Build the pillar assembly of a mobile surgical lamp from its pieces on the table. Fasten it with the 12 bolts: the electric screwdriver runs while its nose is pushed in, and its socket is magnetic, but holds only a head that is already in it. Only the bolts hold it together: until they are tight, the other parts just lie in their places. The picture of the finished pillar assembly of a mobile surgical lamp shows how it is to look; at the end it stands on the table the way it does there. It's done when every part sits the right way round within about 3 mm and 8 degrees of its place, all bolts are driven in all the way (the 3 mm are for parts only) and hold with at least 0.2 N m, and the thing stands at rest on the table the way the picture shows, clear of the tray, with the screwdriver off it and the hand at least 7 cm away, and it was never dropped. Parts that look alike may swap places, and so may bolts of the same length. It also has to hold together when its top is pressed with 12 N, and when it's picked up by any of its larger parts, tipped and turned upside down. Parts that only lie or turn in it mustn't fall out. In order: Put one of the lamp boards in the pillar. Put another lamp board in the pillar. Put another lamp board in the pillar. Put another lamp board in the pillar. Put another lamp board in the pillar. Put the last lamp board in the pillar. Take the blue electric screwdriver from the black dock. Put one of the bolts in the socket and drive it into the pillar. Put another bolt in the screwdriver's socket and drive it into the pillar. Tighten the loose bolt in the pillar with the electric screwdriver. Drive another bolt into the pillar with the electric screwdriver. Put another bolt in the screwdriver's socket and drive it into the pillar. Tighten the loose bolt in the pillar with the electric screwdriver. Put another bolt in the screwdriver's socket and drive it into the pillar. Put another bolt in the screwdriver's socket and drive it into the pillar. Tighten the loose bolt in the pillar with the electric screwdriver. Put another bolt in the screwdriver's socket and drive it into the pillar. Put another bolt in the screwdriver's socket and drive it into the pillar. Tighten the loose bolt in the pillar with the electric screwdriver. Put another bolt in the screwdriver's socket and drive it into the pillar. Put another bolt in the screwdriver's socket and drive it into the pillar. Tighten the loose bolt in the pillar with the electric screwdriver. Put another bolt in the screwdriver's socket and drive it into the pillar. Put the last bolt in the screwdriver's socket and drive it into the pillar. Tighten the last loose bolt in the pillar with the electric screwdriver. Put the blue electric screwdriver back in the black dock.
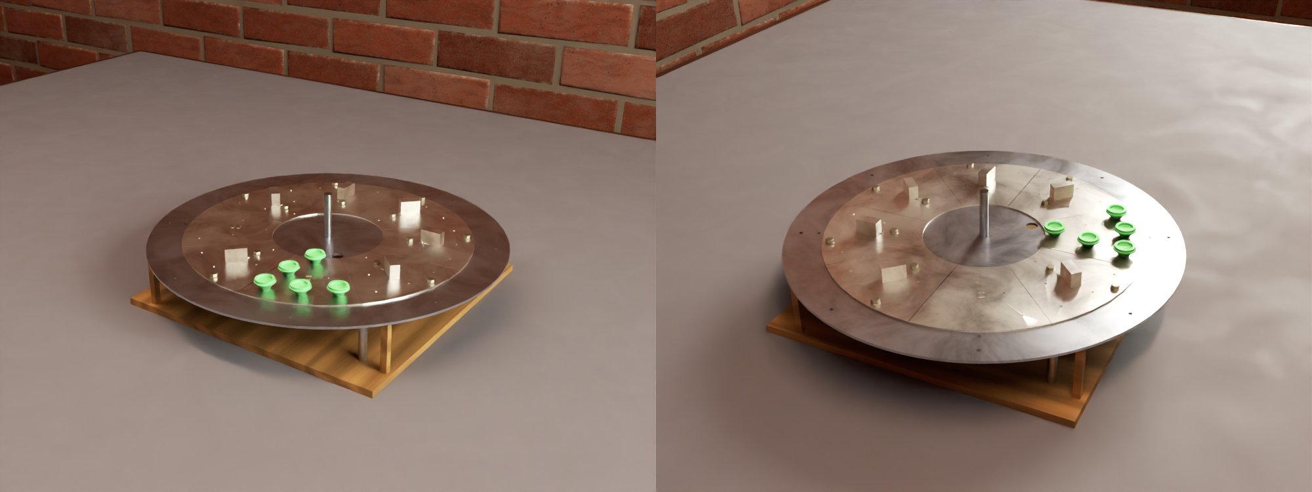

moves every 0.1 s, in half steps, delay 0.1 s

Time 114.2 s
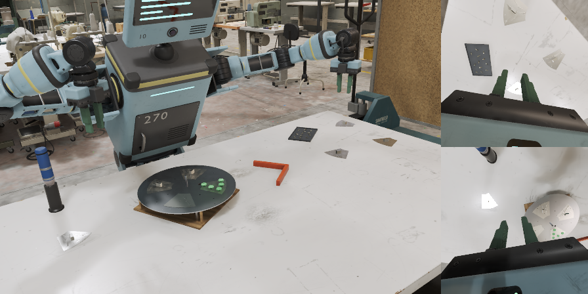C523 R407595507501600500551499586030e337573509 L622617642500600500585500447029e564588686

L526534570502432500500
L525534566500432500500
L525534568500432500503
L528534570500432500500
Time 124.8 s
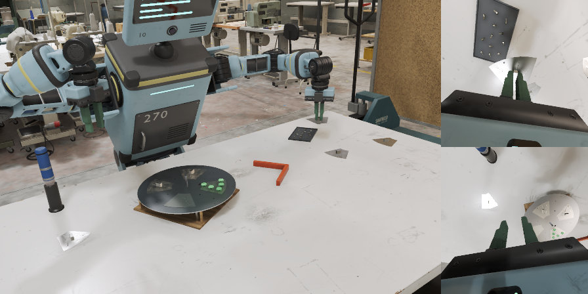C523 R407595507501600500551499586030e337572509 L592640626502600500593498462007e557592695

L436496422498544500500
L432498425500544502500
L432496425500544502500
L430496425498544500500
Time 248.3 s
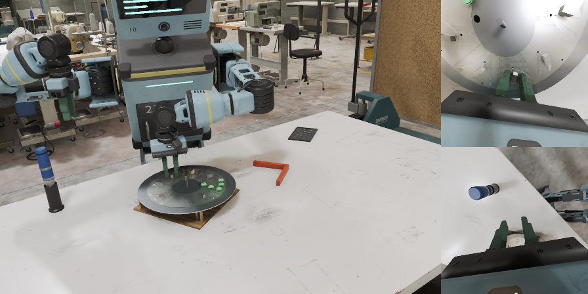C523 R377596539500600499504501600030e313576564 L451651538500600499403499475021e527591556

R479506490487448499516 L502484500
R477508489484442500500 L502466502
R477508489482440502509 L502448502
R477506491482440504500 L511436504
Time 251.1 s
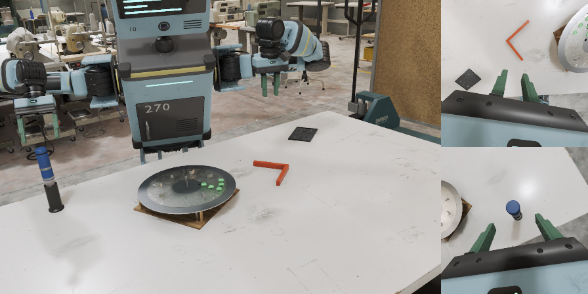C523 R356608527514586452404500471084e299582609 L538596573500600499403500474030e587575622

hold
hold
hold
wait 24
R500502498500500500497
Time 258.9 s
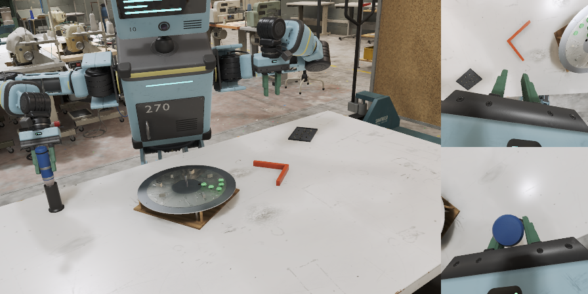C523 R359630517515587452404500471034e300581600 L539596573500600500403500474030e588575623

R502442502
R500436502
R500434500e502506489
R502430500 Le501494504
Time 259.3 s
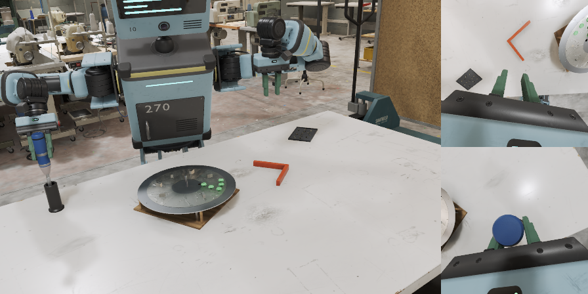C523 R359618517514587452404500471034e300581599 L539596573500600500403500474030e588575623

R504430499e504502479
R505432497 Le501496504
R514444499e507506466
R529454500 Le499492504
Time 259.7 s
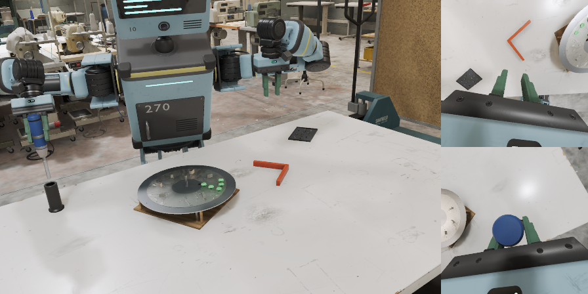C523 R360602516514586452404500471034e300581595 L539595573500600499403500474030e588575623

R542476505
R541482501
R533490501
R522492499
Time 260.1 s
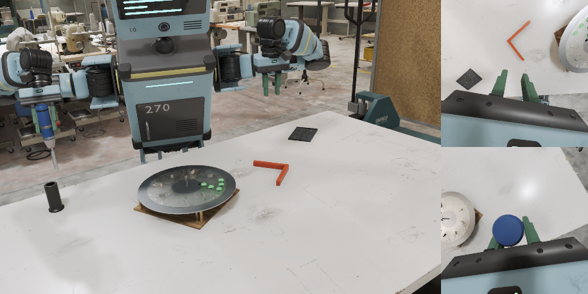C523 R369598517514587452404500471034e303581586 L539596573500600500403500474030e588574623

R514494499
hold
hold
hold
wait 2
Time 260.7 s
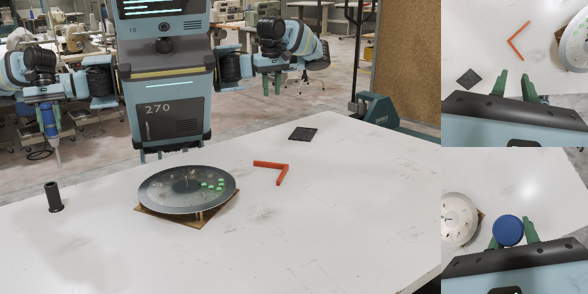C523 R371597517514587452404500471034e304580582 L539596573500600500403500474030e588574624

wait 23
B499500501
B495502508
B487507520
B477511535
R504494507498500500500 B468514548
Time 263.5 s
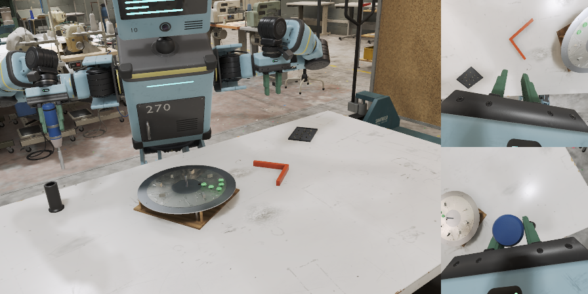C523 R375598517516587453405500468034e306580581 L541596578500600500404500472030e589574630

B460517559
B455519566
B452520570
B451520573
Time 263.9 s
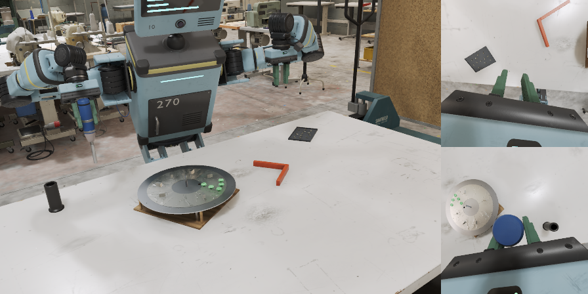C523 R400597526524587456412500453034e321581577 L554596614500600500410500456030e591574673

B453519571
B456518566
B461517558
B468514548
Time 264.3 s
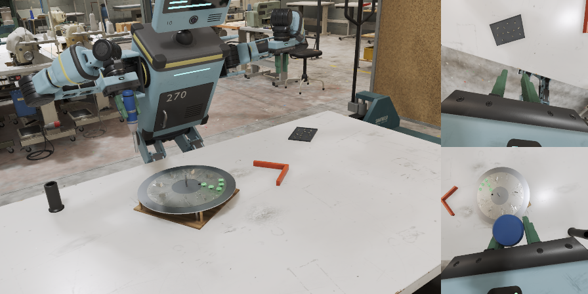C523 R429597542532586462424500435034e341581575 L560596662500600499422500438030e584574727

B477510535
B487506521
hold
hold
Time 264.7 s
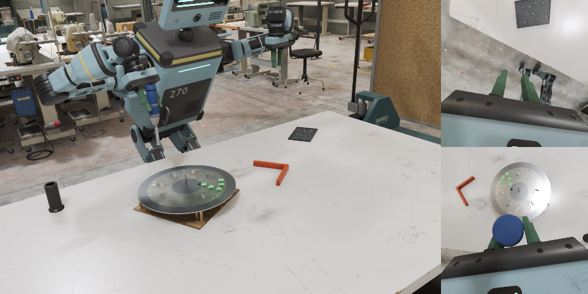C523 R442597554537586465432499427034e351580576 L559596687500600499429500429030e576574754

hold
hold
hold
hold
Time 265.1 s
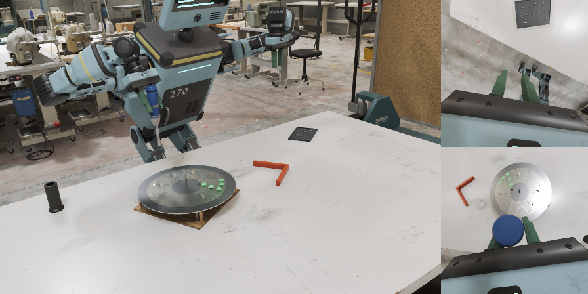C523 R442597553537586466432500427034e351581576 L559596686500600500429500429030e576574754

hold
hold
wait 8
R502498502 L502502500500504500500
R509496504 L505508495500512500500
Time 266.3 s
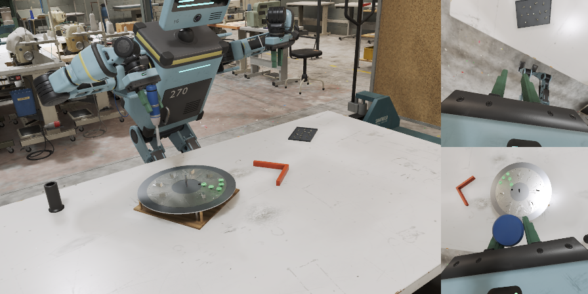C523 R442597553537586466432500427034e351581576 L559596686500600500429500430030e576574754

R521492510 L511518485500526500503
R537486520500502500500 L517530476500544500500
R555484529 L524540468500558500494
R571482534500502500500 L525546466500564500500
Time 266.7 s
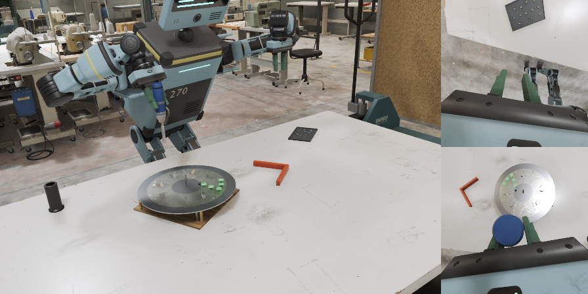C523 R448595556536586465431500427034e357580572 L562601682500600500414500450031e577575752

R581478533500504500500 L525546464498566500500
R588474536e611478455 L525544464498566500500
R588474538500502500500 L525544464500566500497
R586474538500504498500 L523546464500568498500e507512478
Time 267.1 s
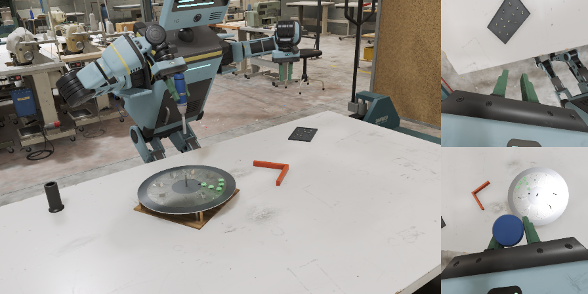C523 R466591564535587465430500429034e378577561 L567611674500600500400500497024e579580747

R589476540e608464487 L523546464498568498500
R589476540500502500500e596446499 L525544466498566500500
R586474538500504500500e590442507 L527544465500566500497
R582474537e583442515 L527546465500568500507
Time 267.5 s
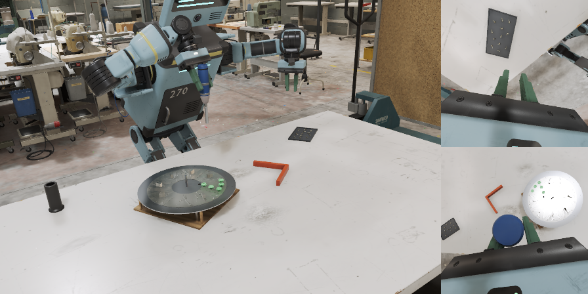C523 R486586572534587464428500431034e401569558 L573621667500600500411500546021e580582742

R577472534500502498500e574446521 L527542465498568498500
R567482532 L525546464500566500500
R555484527500502498500 L522542462500566500497
R545486519500502498500 L522542460498568498500
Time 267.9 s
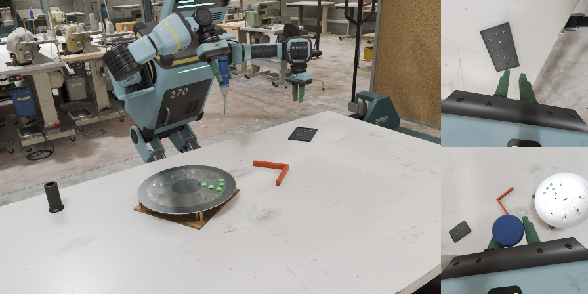C523 R502581580534587463427500432034e419559561 L579631659500600500445500583021e581587736

R534490513 L522548462498568498497
R523492509 L524546462500566500500
R513494505 L524544462500566500500
L524544462500566500500e499510466
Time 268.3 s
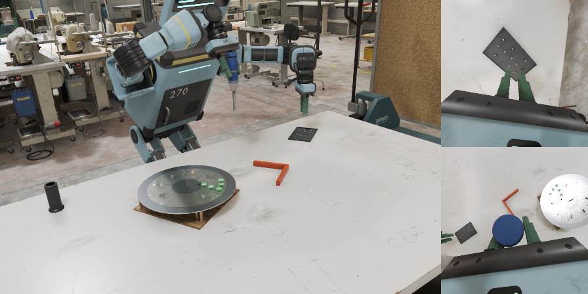C523 R509580582534587463426500433034e427557564 L584641650500600500492500600017e582591728

R500498502 L525542464500564498497
R498500500500502500500 L522536469498556498500
R498500500 L517530476498544500500
L513518483500530500500
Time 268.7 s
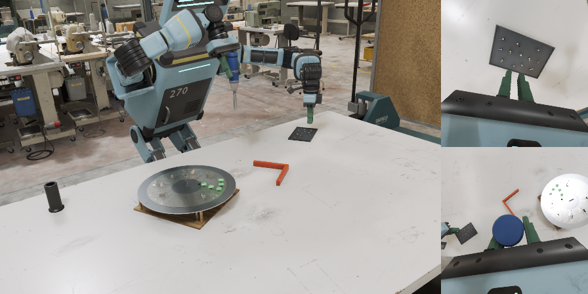C523 R509580582533587463425500433034e428556564 L589649643500600500536500593014e582594720

L506510490500518498500
hold
L500500500500502500500
L500500502
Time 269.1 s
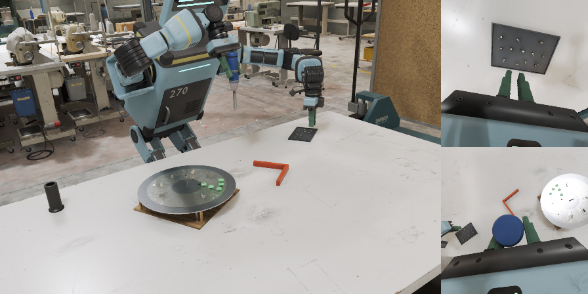C523 R509580582533587463425500433034e428556564 L590651641501600500547500588014e581595718

hold
hold
hold
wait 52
L500500500500500500503
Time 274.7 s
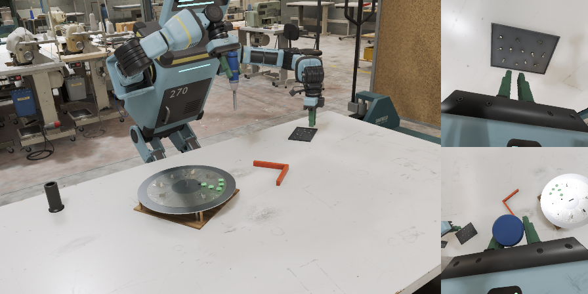C523 R509580582533587463425500433034e428556564 L590651641501600500547500588014e581595718

L499502506500492500500
L499504515500480500493
L498508527500462500500
L494512538500444500497
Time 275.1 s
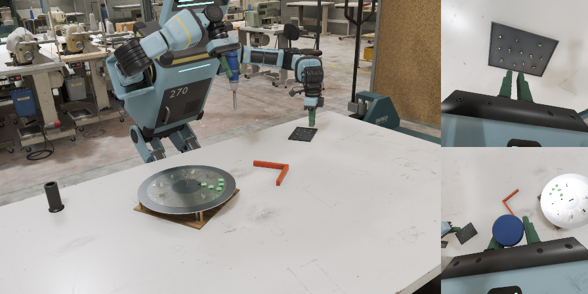C523 R509580582533587463426500433034e428556564 L590652643501600500537500593010e581595719

L491518545500434500500
L491522545500436500500
L494526536500450500500
L496528521500470500500
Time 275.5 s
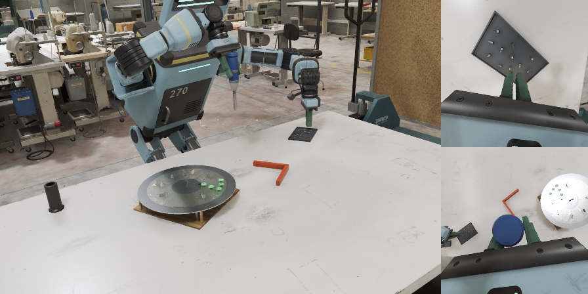C523 R509580582533587463426500433034e428556564 L588656652501600500492500600008e581597728

L498522509500488500500
L498516502
L500508500500500500500
hold
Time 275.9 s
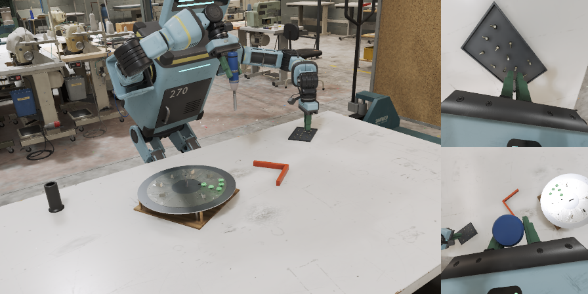C523 R509580582533587463425500433034e428556564 L588661654501600500483500599008e581598731

hold
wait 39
L500504500500498500500
L498508500500496500500
L498508500500496500500
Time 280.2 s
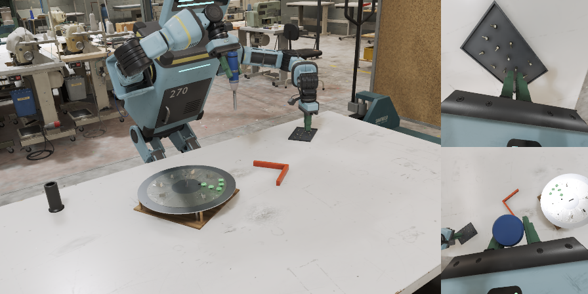C523 R509580582533587463425500433034e428556564 L588661654501600500482500598008e581599731

L498508500500496500500
Le502494502
hold
hold
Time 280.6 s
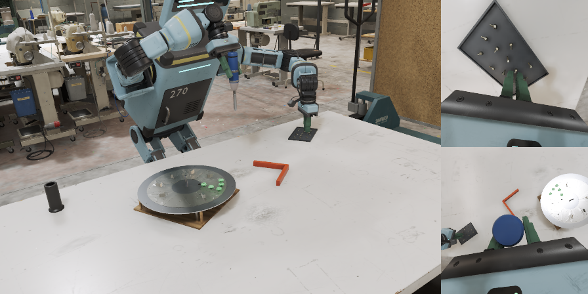C523 R509580582533587463425500433034e428556564 L588663654501600500480500598008e581599731

hold
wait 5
L498502500
L498504500
L500504500
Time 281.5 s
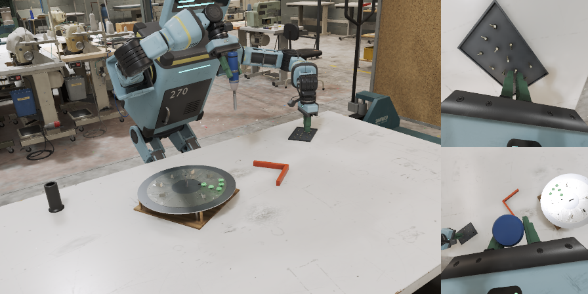C523 R509580582533587463426500433034e428556564 L587663654501600500480500598008e581598731

L500504500
L500504500
L500504500
L500500500
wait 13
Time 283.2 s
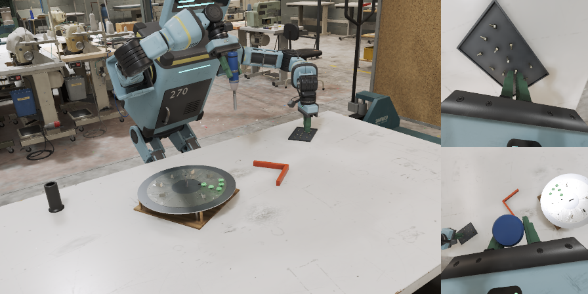C523 R509580582533587463425500433034e428556564 L588663654501600500480500598008e581599731

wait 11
L500500500500500500503
L500500500498500500503
L500500500498500500503
L500500500500500500503
L500500500500500500503
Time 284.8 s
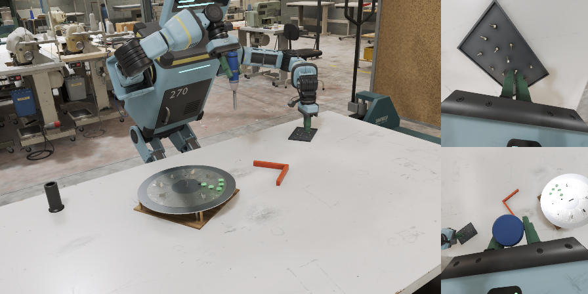C523 R509580582533587463426500433034e428556564 L588663654500600499480501598007e581599731

L498500500500500500497
hold
L498500500
L496500499
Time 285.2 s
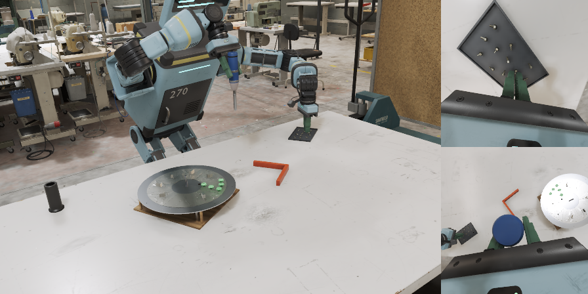C523 R509580582533587463425500433034e428556564 L587663654500600499480501598005e581599731

L496500499
L496500499
L496500501
L496500501
